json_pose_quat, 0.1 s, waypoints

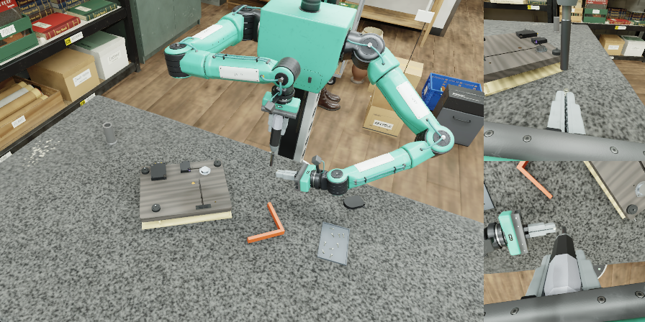R 489 59 1055, 0 0 -100, 8 -100 0, 32. L 489 98 859, -1 -96 -26, -99 4 -13, 2. Base. Camera 1359 272 1751, -67 -25 -69, -40 91 6
{"right": {"position": [0.489, 0.059, 1.055], "rotation": [0.001, -0.999, -0.042, 0.002], "gripper": 0.032}, "left": {"position": [0.489, 0.098, 0.859], "rotation": [0.401, 0.523, -0.599, 0.454], "gripper": 0.002}, "base": [0.000, 0.000, 0.000]}

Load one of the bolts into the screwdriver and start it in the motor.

{"right": {"position": [0.489, 0.059, 1.057], "rotation": [-0.002, -0.999, -0.036, 0.000], "gripper": 0.022}, "left": {"position": [0.485, 0.078, 0.862], "rotation": [0.441, 0.551, -0.553, 0.442], "gripper": 0.000}, "base": [0.000, 0.001, 0.000]}
